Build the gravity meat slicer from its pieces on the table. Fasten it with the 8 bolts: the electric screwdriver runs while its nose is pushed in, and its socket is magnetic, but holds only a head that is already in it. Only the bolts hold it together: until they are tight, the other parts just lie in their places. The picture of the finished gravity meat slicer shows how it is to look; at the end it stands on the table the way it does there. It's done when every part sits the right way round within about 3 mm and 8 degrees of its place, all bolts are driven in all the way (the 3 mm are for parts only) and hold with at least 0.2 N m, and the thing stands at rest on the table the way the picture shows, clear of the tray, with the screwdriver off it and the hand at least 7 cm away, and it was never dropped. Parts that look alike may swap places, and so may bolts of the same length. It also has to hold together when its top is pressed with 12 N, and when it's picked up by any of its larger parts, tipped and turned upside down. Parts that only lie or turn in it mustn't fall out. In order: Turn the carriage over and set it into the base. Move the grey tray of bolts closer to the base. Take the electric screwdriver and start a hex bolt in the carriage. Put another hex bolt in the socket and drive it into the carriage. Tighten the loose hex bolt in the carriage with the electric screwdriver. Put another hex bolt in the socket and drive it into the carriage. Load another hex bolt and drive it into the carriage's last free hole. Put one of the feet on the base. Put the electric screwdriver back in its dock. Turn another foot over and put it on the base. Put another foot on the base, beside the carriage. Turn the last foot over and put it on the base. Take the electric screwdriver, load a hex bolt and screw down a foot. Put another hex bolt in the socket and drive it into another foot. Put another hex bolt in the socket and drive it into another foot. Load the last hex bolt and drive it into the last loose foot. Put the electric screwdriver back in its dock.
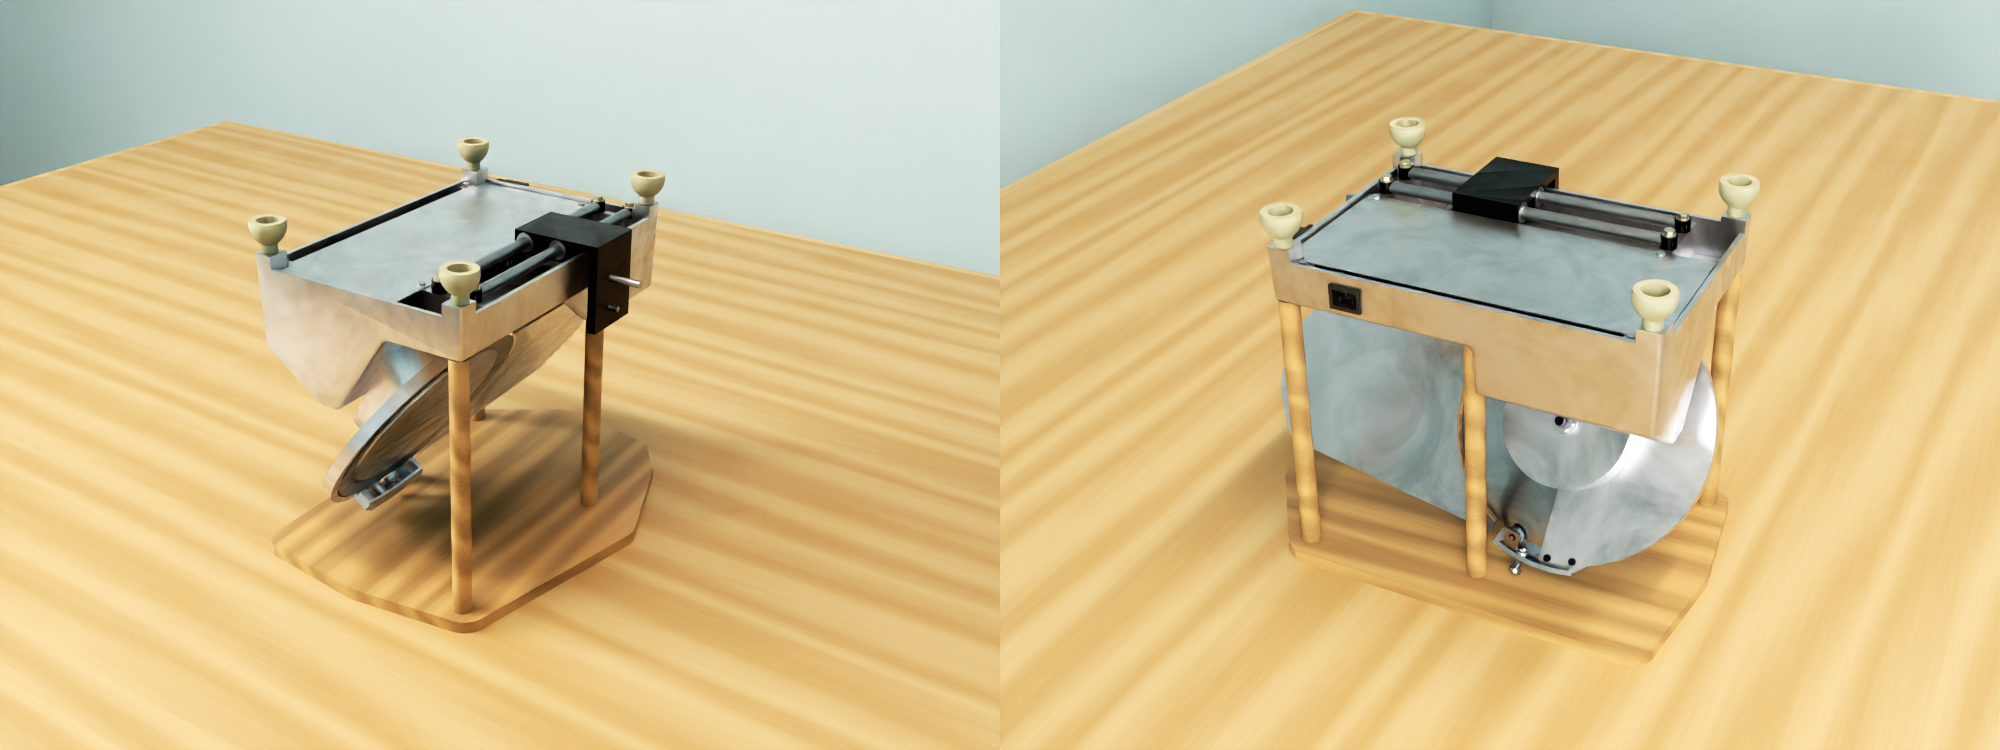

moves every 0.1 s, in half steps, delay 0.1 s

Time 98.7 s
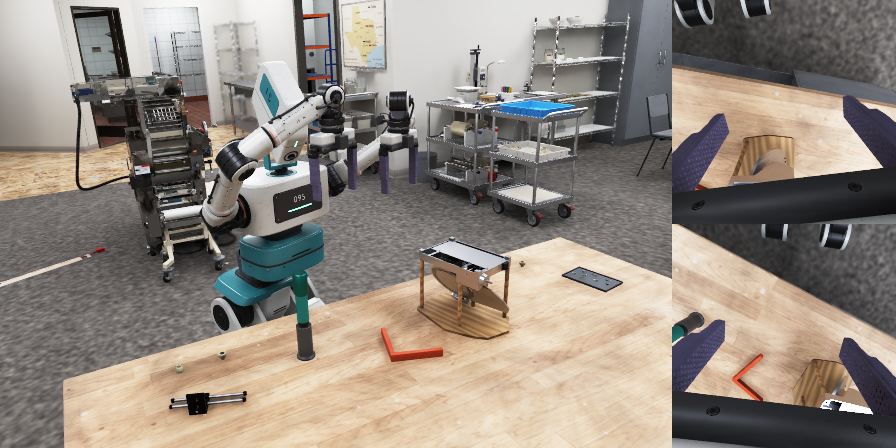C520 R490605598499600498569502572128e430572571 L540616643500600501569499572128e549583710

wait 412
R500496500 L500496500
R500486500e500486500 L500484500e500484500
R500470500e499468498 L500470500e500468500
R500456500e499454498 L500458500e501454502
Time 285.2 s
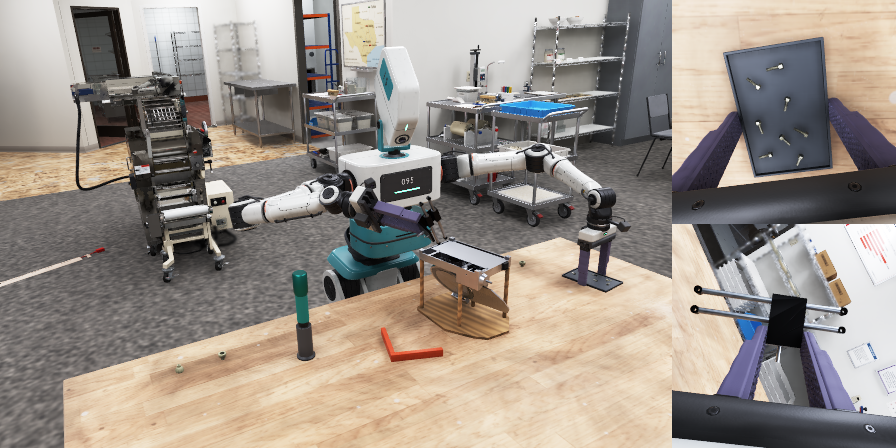C520 R542608537577508437467420450038e423620609 L689692624500600499418500443095e665609693

hold
hold
hold
hold
hold
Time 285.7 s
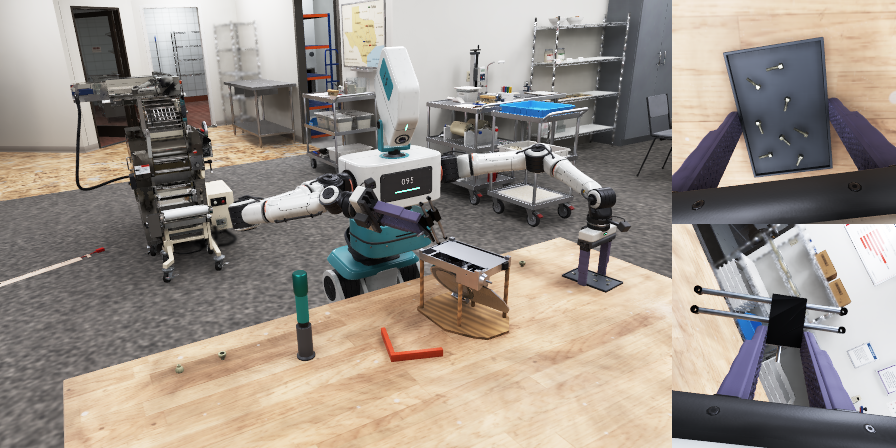C520 R542608537577508437467420450038e423620609 L689692624500600499418500443095e665609693

hold
hold
hold
hold
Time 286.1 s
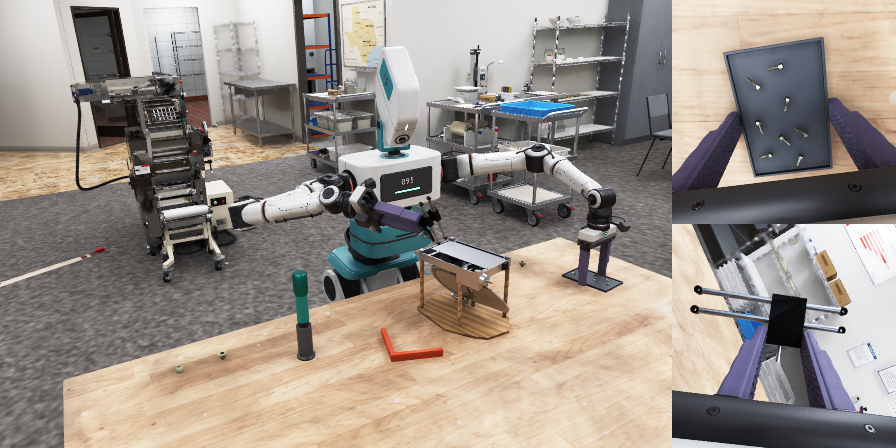C520 R542608537577508437467420450038e423620609 L689692624500600499418500443095e665609693

hold
hold
hold
hold
hold
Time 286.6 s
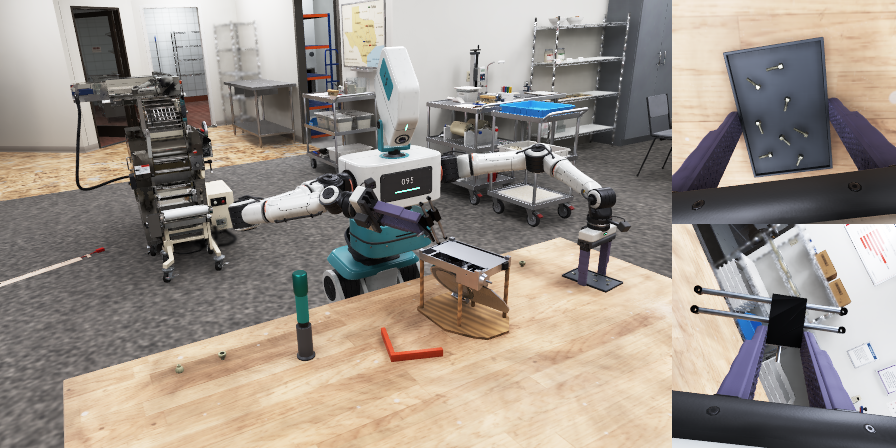C520 R542608537577508437467420450038e423620609 L689692624500600499418500443095e665609693

hold
hold
hold
hold
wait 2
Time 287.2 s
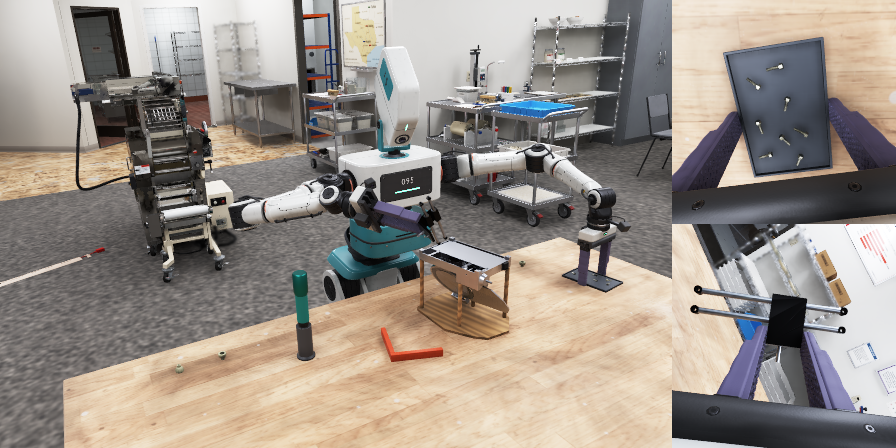C520 R542608537577508437467420450038e423620609 L689692624500600499418500443095e665609693

hold
hold
hold
hold
hold
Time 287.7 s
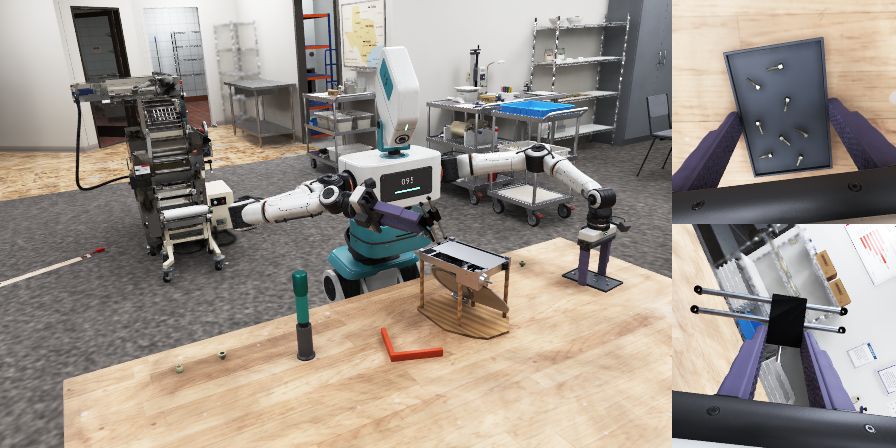C520 R542608537577508437467420450038e423620609 L689692624500600499418500443095e665609693

hold
hold
hold
hold
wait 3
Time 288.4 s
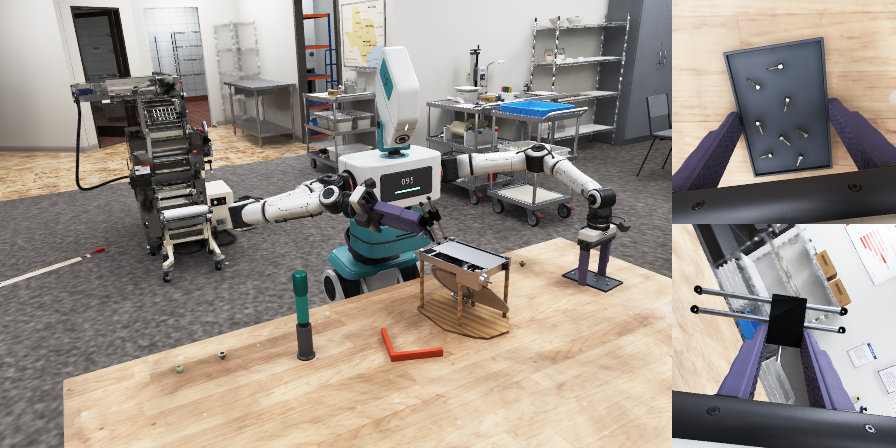C520 R542608537577508437467420450038e423620609 L689692624500600499418500443095e665609693

hold
hold
hold
hold
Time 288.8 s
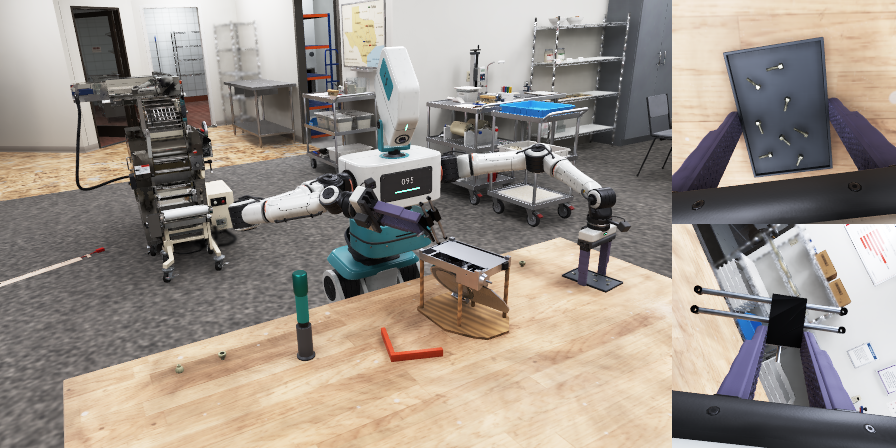C520 R542608537577508437467420450038e423620609 L689692624500600499418500443095e665609693

hold
hold
hold
hold
hold
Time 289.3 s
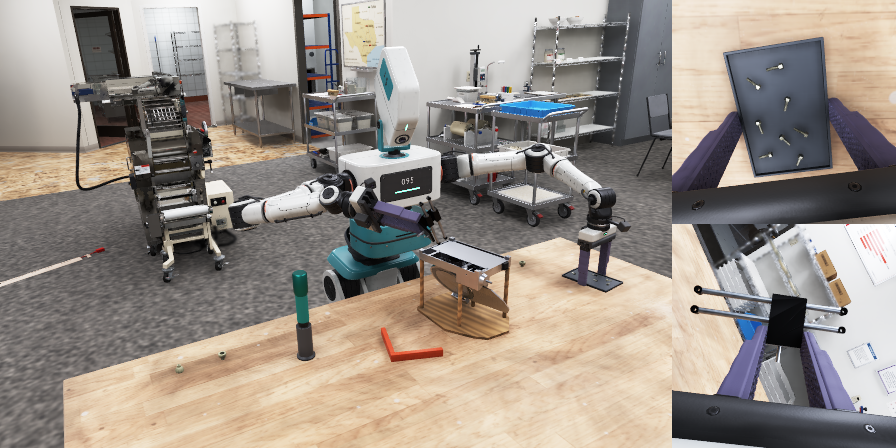C520 R542608537577508437467420450038e423620609 L689692624500600499418500443095e665609693

hold
hold
hold
hold
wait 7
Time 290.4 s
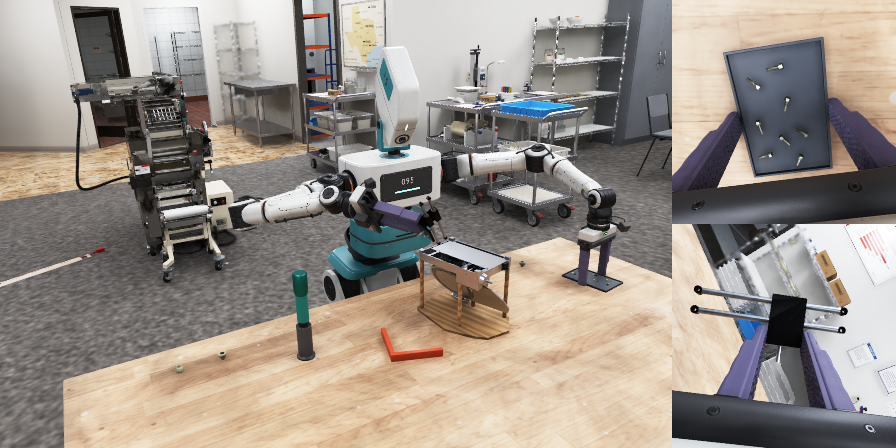C520 R542608537577508437467420450038e423620609 L689692624500600499418500443095e665609693

R504504502503498505500
R510512505510496513500 L500496500
R520524514518494526500 L498488501
R530534522526488538500 L498478501
